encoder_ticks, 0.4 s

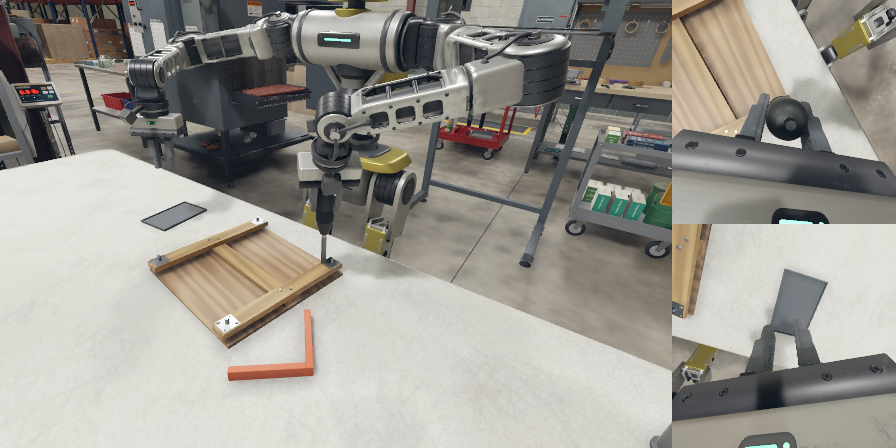R joints 66 65 -77 107 78 -85 6, 409 -311 172, 0 0 -100, 58 -82 0, 24. L joints 85 50 -104 110 106 -69 -81, 341 143 174, -30 -29 -91, -71 71 0, 36. Torso joints 472. Base. Camera 857 522 481, -73 -49 -48, -58 82 4
2801,2791,1172,3267,2935,1083,2118,24,3016,2620,866,3303,3253,1261,1125,36,472,0,0,2048

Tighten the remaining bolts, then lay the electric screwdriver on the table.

2802,2790,1172,3266,2936,1083,2118,24,3010,2619,863,3301,3248,1266,1123,25,471,0,0,2048
